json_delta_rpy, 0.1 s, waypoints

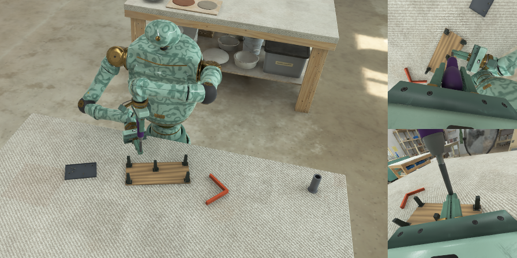R 498 2 134, 80 55 -23, 57 -82 0, 1. L 508 8 298, 0 -1 -100, -82 -57 1, 35. Base. Camera 1794 445 1441, -76 -12 -65, -21 98 7

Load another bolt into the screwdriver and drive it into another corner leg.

{"right": {"position": {"x": 0.0, "y": 0.1, "z": 0.2}, "rotation": {"roll": 0.1, "pitch": -0.1, "yaw": 0.0}, "grip": 0.00}, "left": {"position": {"x": 0.0, "y": 0.3, "z": 0.3}, "rotation": {"roll": 0.3, "pitch": -0.3, "yaw": 0.2}, "grip": 0.23}, "base": {"forward": 0.2, "left": -0.6, "turn_left": 0.0}}
